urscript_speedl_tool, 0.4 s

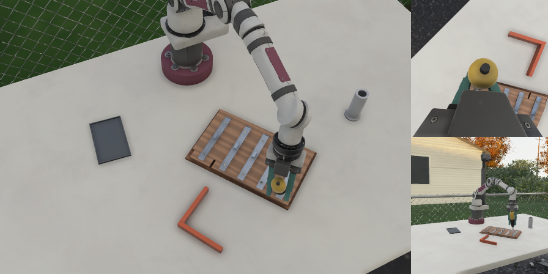R 176 942 475, -2 97 -25, -93 7 35, 32. Camera 1071, 0 83 56, 100 0 0

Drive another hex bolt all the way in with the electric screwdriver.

speedl(in_tool([-0.033, -0.008, -0.026, -0.05, 0.34, -0.03]), a=5)
rq_move(255)
